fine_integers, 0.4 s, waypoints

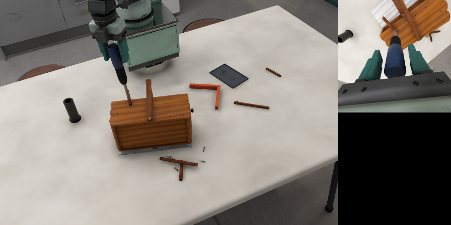R 391 -208 351, 4 4 -100, 68 73 6, 55. Camera 1240 -337 920, -67 22 -70, 39 92 -8
39147,-20785,35087,11344,29034,796,5470

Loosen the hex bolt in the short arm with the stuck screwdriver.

39202,-20695,32955,11332,29024,794,5470
